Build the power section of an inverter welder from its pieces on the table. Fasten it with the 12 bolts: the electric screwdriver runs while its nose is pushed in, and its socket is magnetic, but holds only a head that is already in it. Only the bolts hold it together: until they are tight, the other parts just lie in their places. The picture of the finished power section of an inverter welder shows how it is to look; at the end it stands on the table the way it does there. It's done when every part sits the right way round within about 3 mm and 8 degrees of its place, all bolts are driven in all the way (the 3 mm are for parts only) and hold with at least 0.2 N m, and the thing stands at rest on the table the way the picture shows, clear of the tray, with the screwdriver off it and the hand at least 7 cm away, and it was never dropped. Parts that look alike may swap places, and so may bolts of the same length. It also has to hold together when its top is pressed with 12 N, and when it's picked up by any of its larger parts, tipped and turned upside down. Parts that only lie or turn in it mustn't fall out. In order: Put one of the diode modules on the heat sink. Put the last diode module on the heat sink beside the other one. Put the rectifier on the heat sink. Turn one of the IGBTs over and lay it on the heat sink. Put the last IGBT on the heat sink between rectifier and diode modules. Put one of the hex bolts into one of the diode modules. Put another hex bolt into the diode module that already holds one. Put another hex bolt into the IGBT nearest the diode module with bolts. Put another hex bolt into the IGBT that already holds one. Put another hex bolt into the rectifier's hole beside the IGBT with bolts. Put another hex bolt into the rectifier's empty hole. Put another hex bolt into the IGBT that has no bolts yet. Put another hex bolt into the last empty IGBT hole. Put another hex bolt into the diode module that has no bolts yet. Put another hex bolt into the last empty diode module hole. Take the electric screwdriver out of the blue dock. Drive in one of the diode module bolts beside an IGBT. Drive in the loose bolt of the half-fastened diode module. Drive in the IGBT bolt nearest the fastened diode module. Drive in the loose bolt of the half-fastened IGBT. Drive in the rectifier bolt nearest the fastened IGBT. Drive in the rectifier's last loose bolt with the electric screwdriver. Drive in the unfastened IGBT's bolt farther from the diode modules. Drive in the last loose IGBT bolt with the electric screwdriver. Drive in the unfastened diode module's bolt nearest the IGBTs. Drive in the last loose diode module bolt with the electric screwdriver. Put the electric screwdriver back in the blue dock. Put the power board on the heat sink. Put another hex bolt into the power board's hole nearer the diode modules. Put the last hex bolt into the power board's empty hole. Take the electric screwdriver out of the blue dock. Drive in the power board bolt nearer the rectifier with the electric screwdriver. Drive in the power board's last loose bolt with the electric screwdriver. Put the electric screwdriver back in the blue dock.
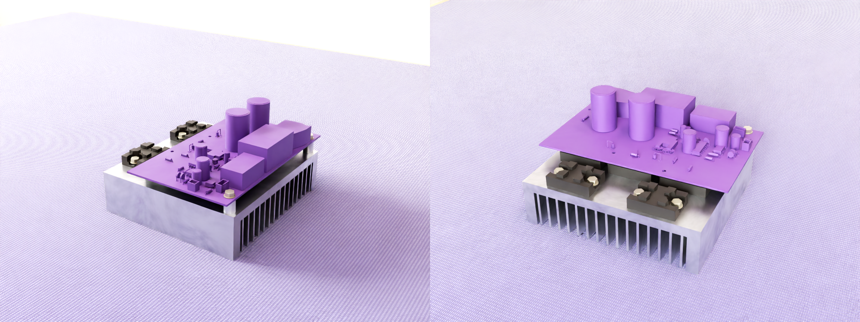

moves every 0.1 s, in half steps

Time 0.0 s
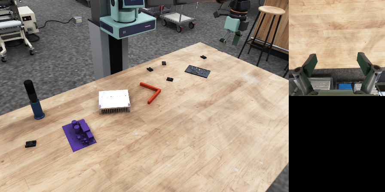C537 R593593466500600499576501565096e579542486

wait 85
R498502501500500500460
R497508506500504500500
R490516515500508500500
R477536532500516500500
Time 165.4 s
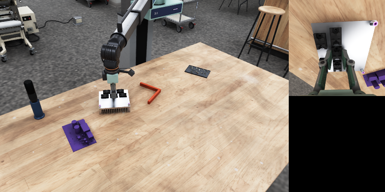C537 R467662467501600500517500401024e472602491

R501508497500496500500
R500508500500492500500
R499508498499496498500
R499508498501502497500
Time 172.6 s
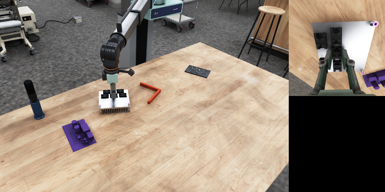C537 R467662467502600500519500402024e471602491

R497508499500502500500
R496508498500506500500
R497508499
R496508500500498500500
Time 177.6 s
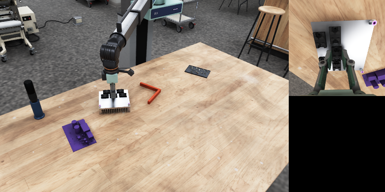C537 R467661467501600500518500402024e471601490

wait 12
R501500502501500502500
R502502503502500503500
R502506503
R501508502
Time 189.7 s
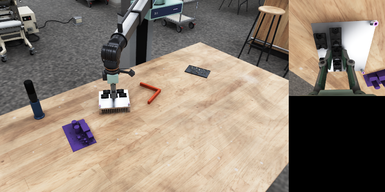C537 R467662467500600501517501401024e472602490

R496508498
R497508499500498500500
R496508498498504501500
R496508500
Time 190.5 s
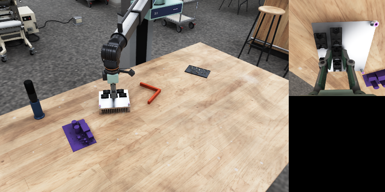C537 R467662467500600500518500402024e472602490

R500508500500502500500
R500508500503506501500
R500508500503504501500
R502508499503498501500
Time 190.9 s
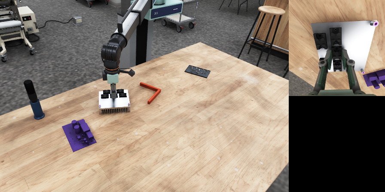C537 R467662467500600501517501401024e472602490

R501508497500494500500
hold
R503508501500500500500
R504508500500506500500
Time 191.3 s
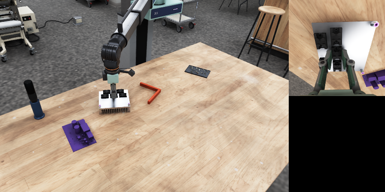C537 R467662467500600500519500402024e472602490

R502508496
R502508496500500500500
R502508496502494499500
R504508495
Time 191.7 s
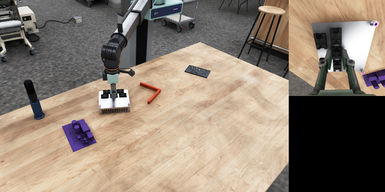C537 R467662467500600500518500402024e472602490

R506508494500498500500
R500508496500504500500
R498508497500506500500
R498508497500502500500
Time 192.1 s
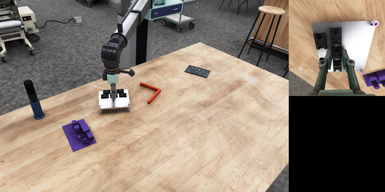C537 R467662467500600501517501401024e473602490

R501508497500496500500
R499508498500494500500
R498508497500496500500
R497508495500502500500
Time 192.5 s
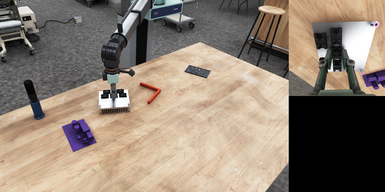C537 R467662467500600501519501402024e472602490

R497508495500506500500
R496508498500504500500
R497508499500496500500
R498508501500492500500
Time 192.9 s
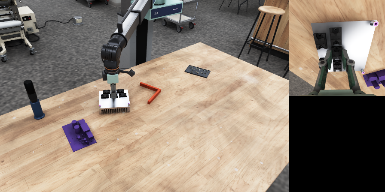C537 R467662467500600501517501401024e472602490

R500508500500496500500
R501508497500502500500
R499508498500506500500
R497508499
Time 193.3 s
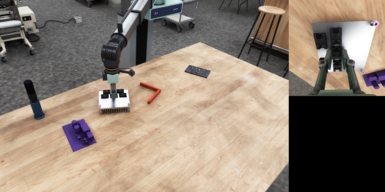C537 R467662467500600500517500402024e472602490

R497508499500498500500
R499508498500494500500
hold
R499508498503500501500
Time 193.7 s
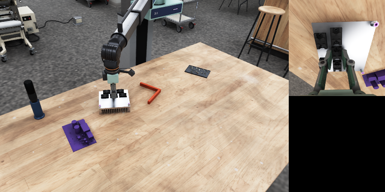C537 R467662467500600500519500402024e472602491

R497508499503506501500
R499508498
R498508497500500500500
R499508498500494500500
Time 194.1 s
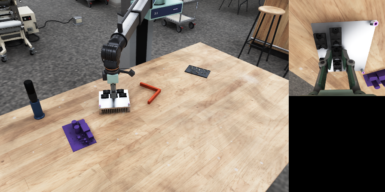C537 R467662467500600501517501401024e472602490

R497508499
R497508499500498500500
R499508498500504500500
R499508498500506500500
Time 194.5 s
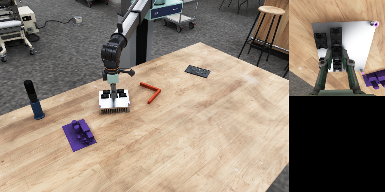C537 R467662467500600501518501402024e472602490

R497508499500502500500
R497508499500496500500
R500508500500494500500
hold
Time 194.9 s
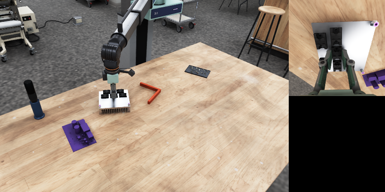C537 R467662467500600500519500402024e472602491

R499508498503502501500
R499508498503506501500
R499508498503504501500
R501508497500498500500
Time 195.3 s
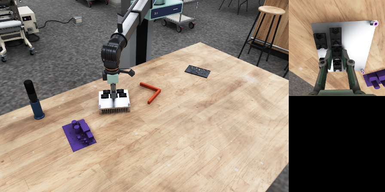C537 R467662467500600501517501401024e472602490

R500508500500494500500
R499508498
R498508497500500500500
R501508497500506500500
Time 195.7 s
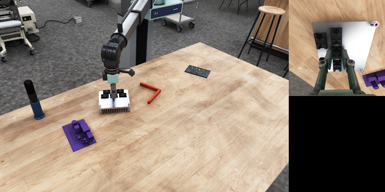C537 R467662467500600501519501402024e472602490

hold
R500508496500500500500
R500508496500494500500
hold
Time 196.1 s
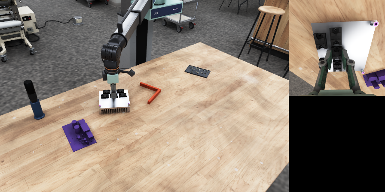C537 R467662467500600501518501402024e472602490

R498508497500498500500
R497508495500504500500
hold
R496508498500502500500
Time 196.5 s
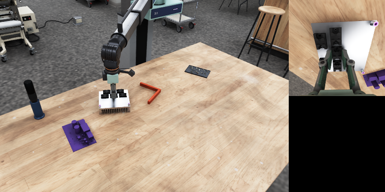C537 R467662467500600501517501402024e472602490

R496508498500496500500
R497508499500494500500
R497508499500496500500
R499508498500502500500
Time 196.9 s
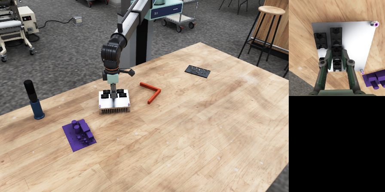C537 R467662467500600501519501402024e472602490

R500508496500506500500
R502508495500504500500
R500508496500496500500
R497508495
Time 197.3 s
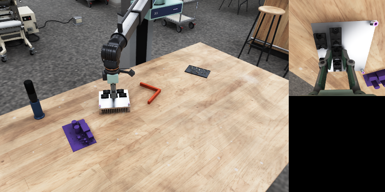C537 R467662467500600501518501402024e472602490

hold
R499508494500502500500
R498508492500506500500
hold
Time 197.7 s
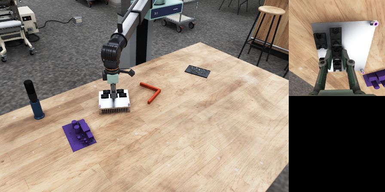C537 R467662467500600501517501401024e472602490

hold
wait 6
R498506492
R498502492500496500500
R496500493
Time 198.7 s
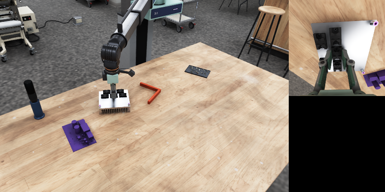C537 R467662467500600502517502401024e472602490

R496498493
R497496495
R497496495
hold
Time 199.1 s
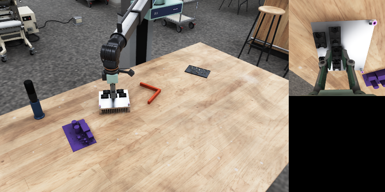C537 R467661466500600501518501402024e472601489

hold
hold
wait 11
R501500502498500501500
R500500504497500499500
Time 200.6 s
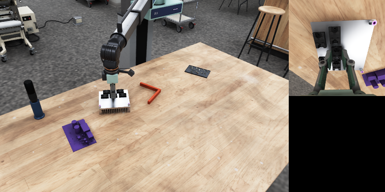C537 R467661466500600501518501402024e472601489

R501504506
R500508504
R501512502
R500512500
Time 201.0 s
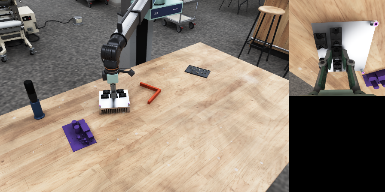C537 R467662467500600500518500402024e472602491

R500512500
hold
R499502498
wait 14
R500504500
R500506500
hold
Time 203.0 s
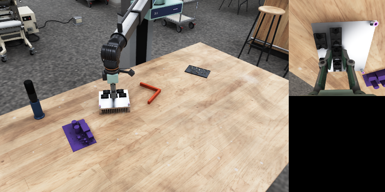C537 R467662467500600500518500402024e472602491

hold
R500508500
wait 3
R501508497
hold
R497506499
R497508499
hold
R498508501
hold
R499508503
R501508502
hold
R501506502
R503506501
R503508501
R503508498
hold
hold
R502508496
R500508496
hold
hold
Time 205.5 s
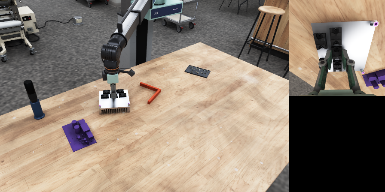C537 R467662467500600500518500402024e472602490

R499508494
R497508495
R496508498
hold
R495508498
hold
R496508500
R497508502
hold
R498508504
R499508503
hold
R501506502
hold
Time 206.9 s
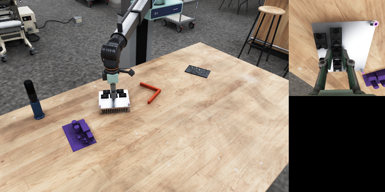C537 R467662467500600500518500402024e472602491

R501508502
R503508501
R503508498
hold
R501508497
hold
R502508495
hold
R500508496
R498508497
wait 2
R501508497
R499508498
hold
R498508497
R500508496500504500500
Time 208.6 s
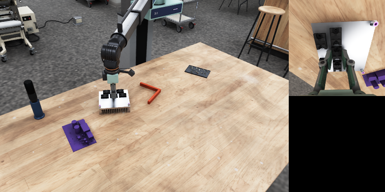C537 R467662467500600500518500402024e472602490

R499508498
R499508498500500500500
R499508498500494500500
R498508497
